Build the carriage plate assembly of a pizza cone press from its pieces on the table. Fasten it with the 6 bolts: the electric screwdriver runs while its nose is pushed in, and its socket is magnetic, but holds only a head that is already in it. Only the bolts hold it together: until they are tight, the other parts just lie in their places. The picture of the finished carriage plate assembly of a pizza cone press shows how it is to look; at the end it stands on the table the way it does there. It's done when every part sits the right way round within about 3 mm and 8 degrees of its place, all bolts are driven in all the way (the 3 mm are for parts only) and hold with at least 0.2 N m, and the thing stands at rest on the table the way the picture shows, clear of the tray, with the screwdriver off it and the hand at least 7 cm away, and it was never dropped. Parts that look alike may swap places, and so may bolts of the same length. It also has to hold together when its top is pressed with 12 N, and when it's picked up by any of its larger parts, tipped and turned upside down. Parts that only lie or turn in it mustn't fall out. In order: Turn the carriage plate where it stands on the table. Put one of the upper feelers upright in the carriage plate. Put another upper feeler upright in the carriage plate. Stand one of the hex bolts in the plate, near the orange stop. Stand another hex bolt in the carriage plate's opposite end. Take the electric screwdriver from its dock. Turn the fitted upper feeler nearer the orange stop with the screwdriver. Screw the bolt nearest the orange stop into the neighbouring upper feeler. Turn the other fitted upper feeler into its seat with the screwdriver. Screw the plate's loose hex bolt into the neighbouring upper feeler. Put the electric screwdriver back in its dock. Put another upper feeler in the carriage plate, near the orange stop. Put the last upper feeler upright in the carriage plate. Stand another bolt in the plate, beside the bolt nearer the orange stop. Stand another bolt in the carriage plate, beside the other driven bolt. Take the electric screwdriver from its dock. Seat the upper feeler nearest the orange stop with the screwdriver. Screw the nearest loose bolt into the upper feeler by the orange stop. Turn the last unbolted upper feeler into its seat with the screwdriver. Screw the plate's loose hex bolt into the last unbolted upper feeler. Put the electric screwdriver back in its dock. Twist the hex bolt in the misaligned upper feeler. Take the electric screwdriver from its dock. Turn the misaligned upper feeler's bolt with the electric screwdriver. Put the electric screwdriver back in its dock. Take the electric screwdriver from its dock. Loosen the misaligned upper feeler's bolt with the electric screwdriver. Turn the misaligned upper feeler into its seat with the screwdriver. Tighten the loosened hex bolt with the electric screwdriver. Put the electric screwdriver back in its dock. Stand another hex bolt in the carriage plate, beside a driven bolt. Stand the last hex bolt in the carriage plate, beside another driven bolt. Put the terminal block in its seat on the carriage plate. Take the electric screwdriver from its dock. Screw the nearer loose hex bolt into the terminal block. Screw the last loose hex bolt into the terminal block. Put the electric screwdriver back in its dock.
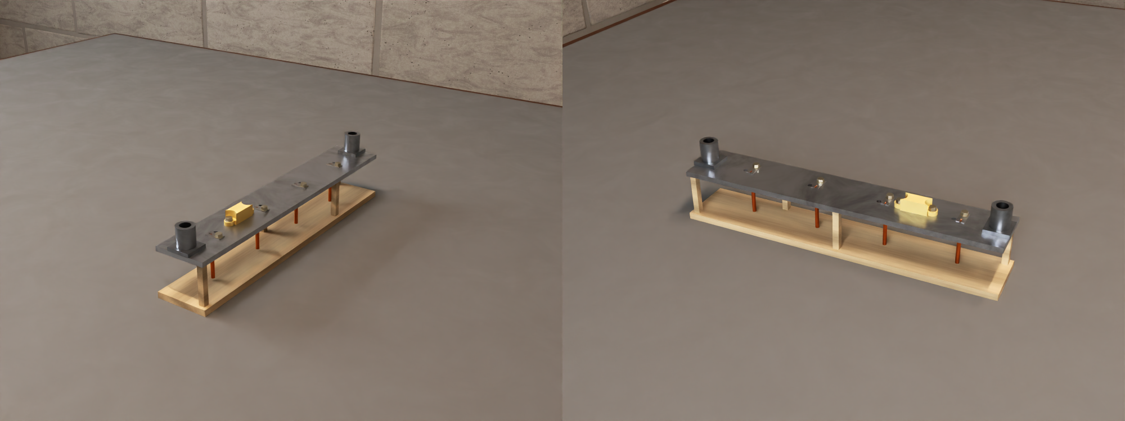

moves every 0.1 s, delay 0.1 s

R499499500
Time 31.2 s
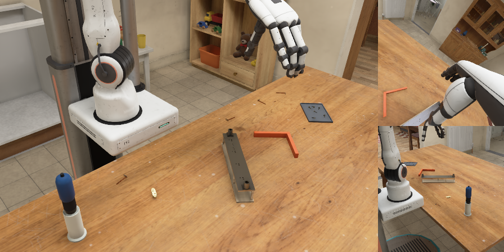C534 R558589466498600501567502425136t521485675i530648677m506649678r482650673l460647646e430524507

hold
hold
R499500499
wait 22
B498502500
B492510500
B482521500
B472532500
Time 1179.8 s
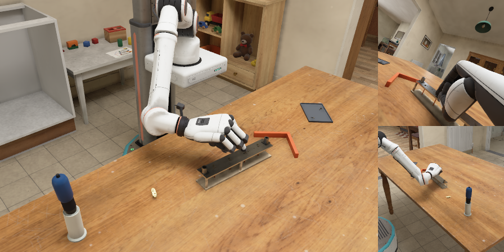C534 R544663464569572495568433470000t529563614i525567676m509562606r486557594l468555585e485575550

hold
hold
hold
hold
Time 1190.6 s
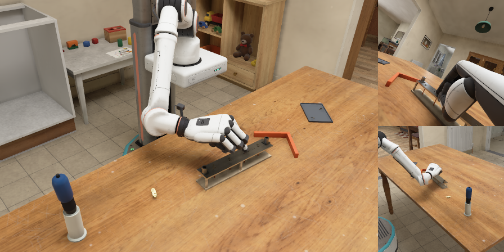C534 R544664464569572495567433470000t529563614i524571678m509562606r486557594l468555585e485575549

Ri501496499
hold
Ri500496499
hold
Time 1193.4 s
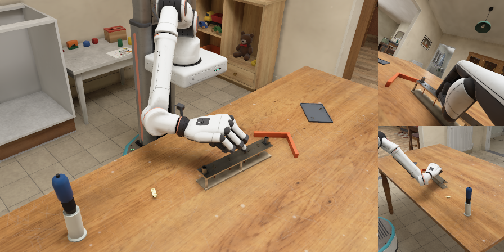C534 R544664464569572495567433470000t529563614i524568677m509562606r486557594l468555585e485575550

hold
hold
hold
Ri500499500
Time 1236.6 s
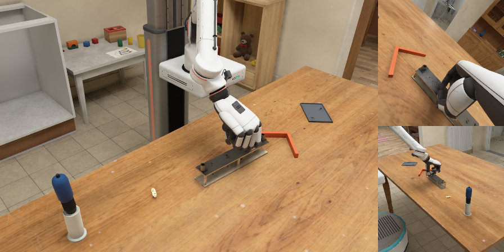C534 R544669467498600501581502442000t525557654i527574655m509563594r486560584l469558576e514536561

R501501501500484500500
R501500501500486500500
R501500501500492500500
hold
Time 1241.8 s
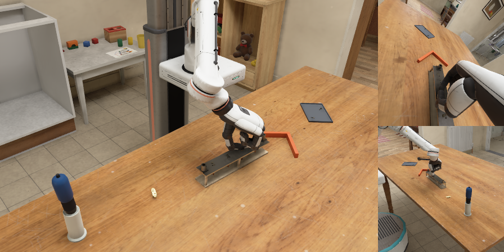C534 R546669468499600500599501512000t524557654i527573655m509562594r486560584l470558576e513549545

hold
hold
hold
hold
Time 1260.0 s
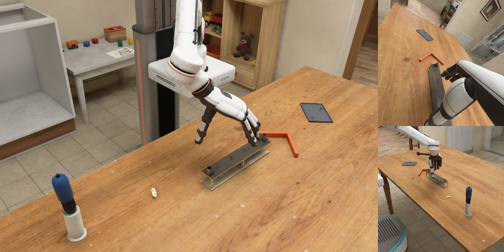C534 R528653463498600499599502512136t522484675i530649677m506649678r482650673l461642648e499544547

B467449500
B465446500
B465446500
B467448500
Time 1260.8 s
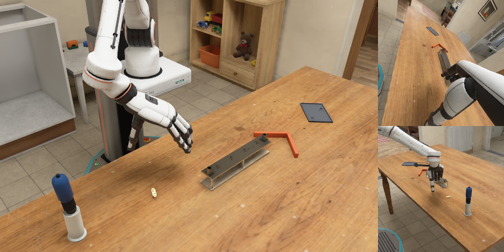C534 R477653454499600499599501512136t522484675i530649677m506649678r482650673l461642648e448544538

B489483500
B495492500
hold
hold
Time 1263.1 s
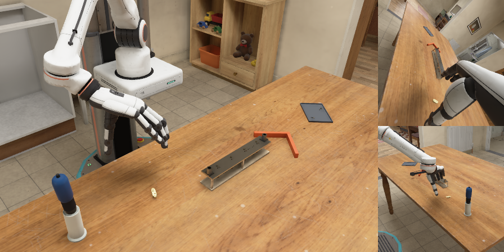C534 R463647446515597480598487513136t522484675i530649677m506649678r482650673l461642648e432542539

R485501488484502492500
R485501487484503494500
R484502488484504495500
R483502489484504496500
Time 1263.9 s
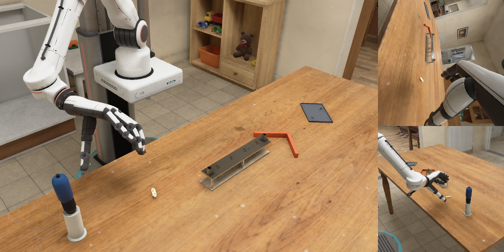C534 R449647432526572436596476513136t522484675i530649677m506649678r482650673l461642648e423543541

R484502488484506503500
R484502487484507504500
R486502487484507505500
R486501487485507507500
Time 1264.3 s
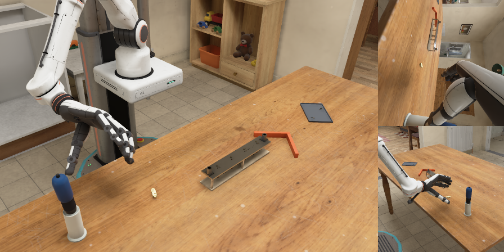C534 R440647424515552416598483508136t522484675i530649677m506649678r482650673l461642648e421544540

R486501487485507508500
R485501486486507509500
R485501487487507510500
R485500488487507511500
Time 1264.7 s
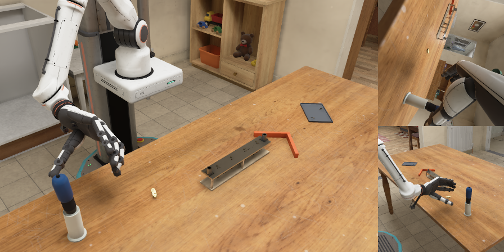C534 R434648418503536407600495501136t522484675i530649677m506649678r482650673l461642648e420545539

R486501488488507511500
R488502484490506510500
R491502481493505508500
R495501481496503505500
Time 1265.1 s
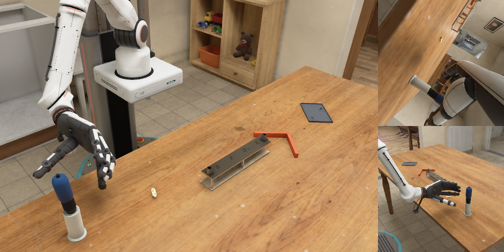C534 R426648410488517402599511490136t522484675i530649677m506649678r482650673l461642648e420547536

R498499484
R501499490
R502499496
hold
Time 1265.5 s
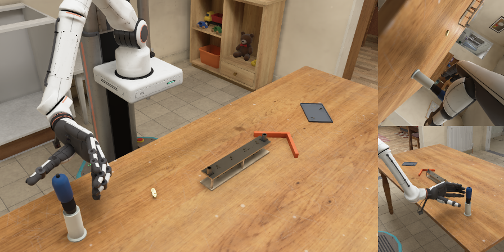C534 R425649404486515402598514488136t522484675i530649677m506649678r482650673l461642648e420551533

hold
R501499501
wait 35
R500499500
R500499496
R499499490
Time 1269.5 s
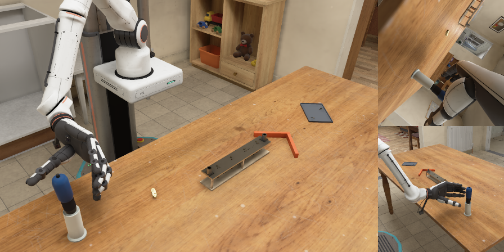C534 R425649403486515402598514488136t522484675i530649677m506649678r482650673l461642648e420551532

R499500481501500499500
R500501474502500498500
R500501470502500499500
R499500470502500499500
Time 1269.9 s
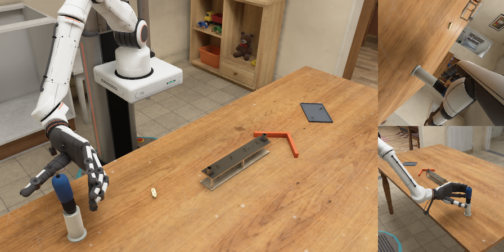C534 R425649393486517402598513488136t522484675i530649677m506649678r482650673l461642648e420555528

R500499474
R501499478501500499500
R501499482
R500500485
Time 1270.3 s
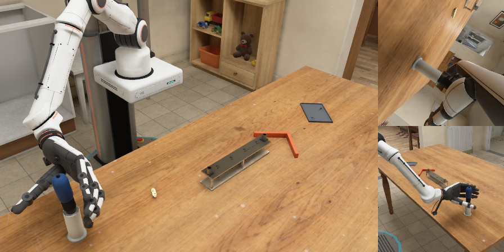C534 R425650381486519403599512488136t522484675i530649677m506649678r482650673l461642648e420562523

R501500486
R500500485
R499500486
R500500489
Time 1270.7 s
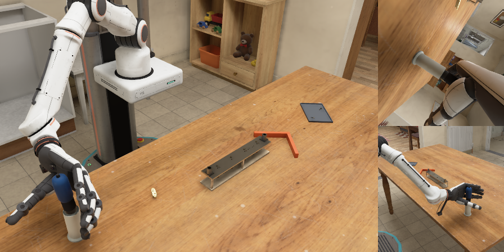C534 R425651374486519403599511488136t522484675i530649677m506649678r482650673l461642648e420567519

R500499492
R500499495
hold
hold
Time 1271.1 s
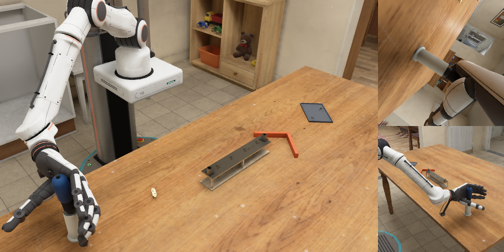C534 R425651371486519403599511488136t522484675i530649677m506649678r482650673l461642648e420571517

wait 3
Rt502506502i500484504m500496501
Rt511529505i500438495m500469497r500479502l499500500
Rt519566498i499410458m501418463r501429486l502462507
Rt522590477i499433421m502418431r503406444l508418485
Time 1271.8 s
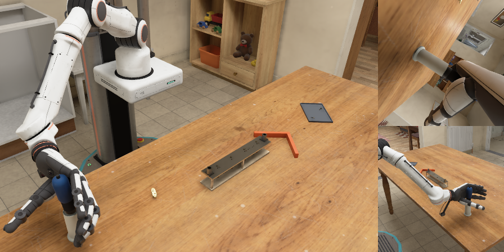C534 R425651371486519403599511488116t525493678i530623681m506639678r482645674l461642649e420571517

Rt513571472i499477426m501449423r504433413l509414442
Rt506538476i500502461m501488452r502477428l510457426
Rt502516485i500506487m500498485l500493448
Rt502508492i500502491m500500496l499503483
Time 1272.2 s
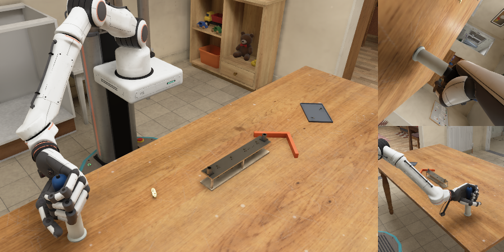C534 R425651371486519403599511488000t546581657i529558600m508557603r486551601l472551613e420571517

R499498501t502506494i500502491m500500495r500505492l500502491
Rt501501498m500501494r500505491l500503490
R499496502t500503498i500501493m500501493r500506490l500504489
R499493502t500503498i500502493m500502492l500504488
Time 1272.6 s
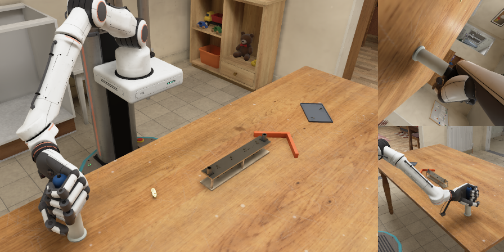C534 R425651370486519403599511488000t549590647i529558593m508555596r486550590l470549588e421571517

R499489502i500502493r499507489l500505487
R500486502i500503493m500503492r499507489l500506487
R501485502m500504492r499508488l499507486
R501484502i500504493r499509488l499508486
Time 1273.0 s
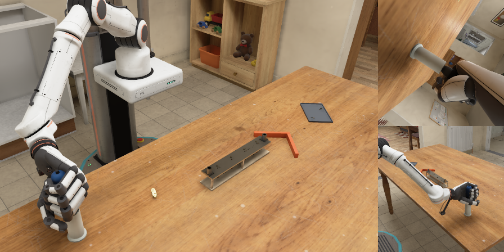C534 R424648370486518403599511487000t549591646i529557592m508554594r486549589l470548586e421569518

R501480502m499505492r499510488l499508485
R500475502m499506492
R500469502i500505493r499511487l500508485
R500466502m500507492
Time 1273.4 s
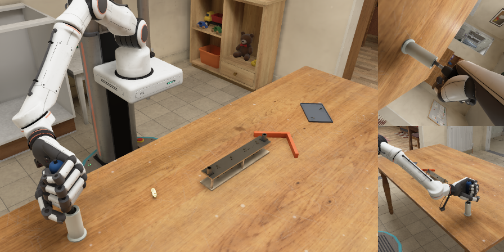C534 R425641371486518403599511488000t549591646i529557592m508554594r486549588l470548586e421565521

R500467501m500508491l500507484
R500473501i501506493
R500480501m500508491
R500487501i501507493l500507484
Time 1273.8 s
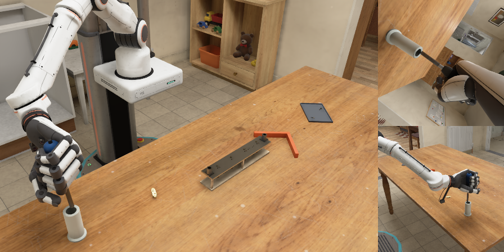C534 R425628371486518403599512488000t549591646i529558591m508554594r487549588l470548585e422559524

hold
R500497501501500500500l500507483
Ri500508493m499509491r498511487
R501498502
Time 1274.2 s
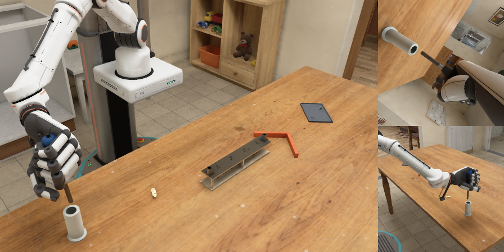C534 R425624370486519403599512488000t549591646i530558591m508554593r487549588l471548585e422558525

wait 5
Rl501507483
hold
hold
hold
hold
Rr499511487l500507483
hold
Rm500509492
hold
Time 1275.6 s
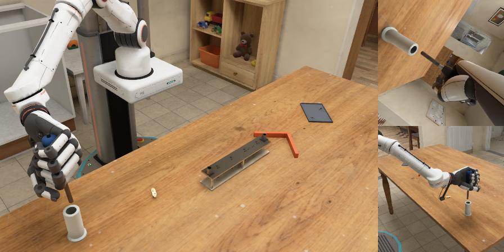C534 R425624371486519403599512488000t549591646i529558591m508554593r487549588l470547585e422558525

Rl499507482
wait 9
Rr498511487
Rl499507483
Ri500509493
hold
hold
hold
hold
hold
R501497502
R502495503i501508493
R505495506501500498500
R510498513500501494500m499509491
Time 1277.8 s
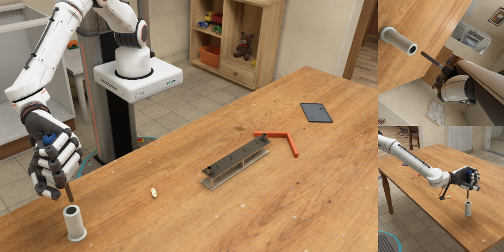C534 R425623371486519403599511488000t549591646i529558591m508554594r486549588l470547585e423558526

R513501519499502490500
R513501522498504488500
R512501523497506488500
R511502524497507489500
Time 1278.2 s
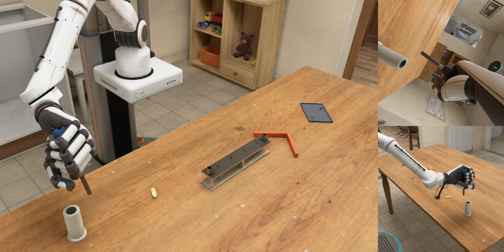C534 R430623378485519403599498485000t549591646i529558591m508554593r486549588l470547584e425553529

R512503525497507490500
R515503525497508492500
R517504525497508493500
R519504527498509494500
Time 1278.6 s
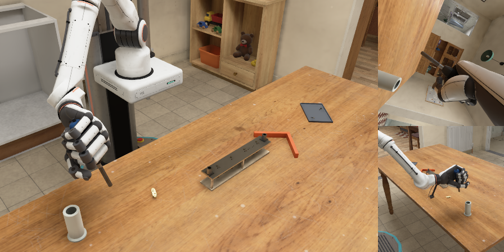C534 R436625389476516404594481473000t549591646i529558591m508554593r486549587l470547584e429548533

R520505528498509496500r499512488
R522503527497509497500
R523501526498509498500
R525500526498509500500
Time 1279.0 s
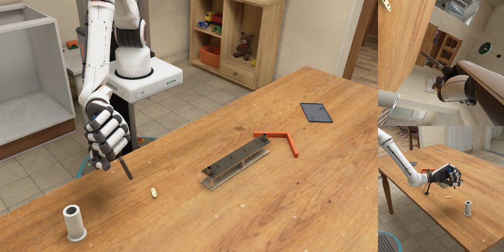C534 R444627401464514408588473462000t549591646i529558591m508554593r487549587l470547584e436543537

R526499527498509501500
R528501526498509502500
R531499525498509503500
R532499526498509503500
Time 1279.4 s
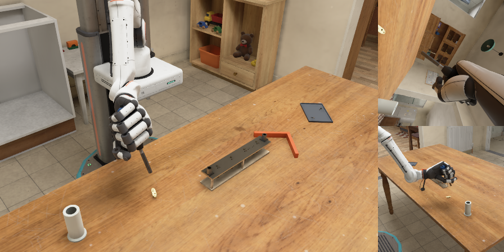C534 R455628413452510413583473451000t549591646i529558591m508554593r487549587l470547584e445540542

R532497526498508504500
R534498526499508505500m500509491
R536498526499508505500
R535498526499508505500i500508494
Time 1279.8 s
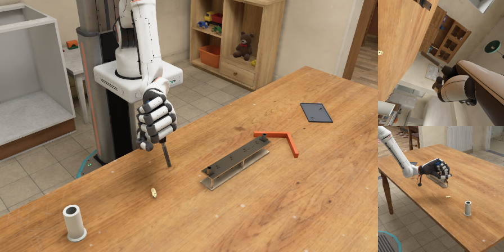C534 R468627424442504419578477442000t549591646i529558591m508555593r487549587l470547584e456539546

R533497525499509506500l498507486
R534496525499509506500
R534496525500509505500i501508493
R534498524500510505500
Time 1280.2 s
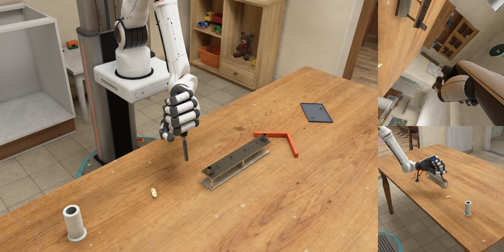C534 R482626436432497427572483433000t549592646i529559592m508555594r487550587l471546580e468540550

R535500523500511505500m500508490
R535502523501511504500l499508487
R534501522502512502500
R533499521503513501500r498511489l499508488
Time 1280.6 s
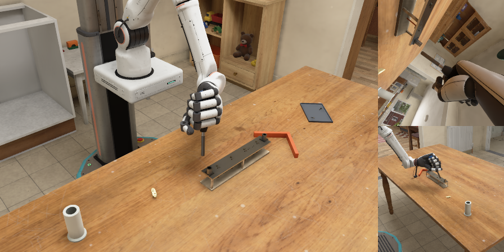C534 R494627445423492437563488424000t549592646i529559592m508555594r487550587l471546580e480544553

R532499520504514500500
R530500518504515499500i501507492
R528501516505516498500l499508489
R526501515507516496500
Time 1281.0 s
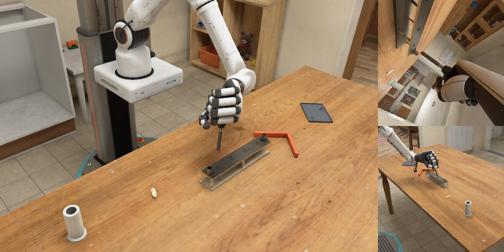C534 R508628455410494457543494410000t549592646i529559591m508555594r486550587l471546580e492550556

R523501514509515494500l499509489
R520501513509514493500m500508489l499509490
R517502510510514493500
R515504509511513492500
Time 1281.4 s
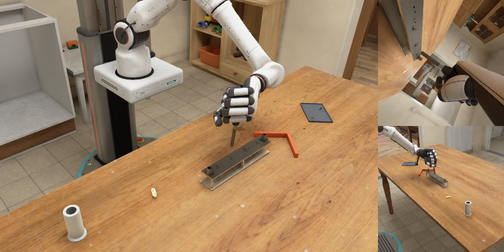C534 R517630462403505478522505403000t549592646i529559591m508555594r486550587l471546580e499557556

R514505508510511492500l499509491
R513504507508507494500
R511504506505503496500
R506504504502501497500l499509492
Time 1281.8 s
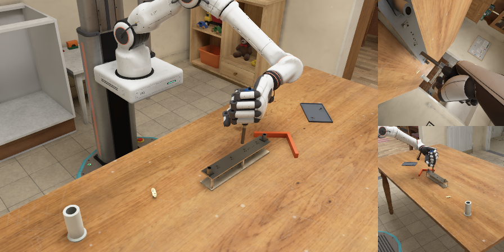C534 R523633466401515493510517402000t549592646i529559591m508555594r486550587l471547581e503563554

R501503502
R498501500
Rl499509492
hold
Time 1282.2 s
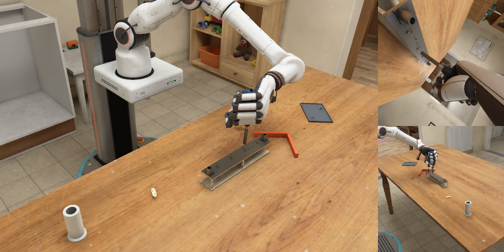C534 R525635467402516494509518402000t549592646i529559591m508555594r486550587l471547581e504564554

R499499500m501507489l499509493
R499499500499500499500
hold
hold
Rl499509493
Rr499511489
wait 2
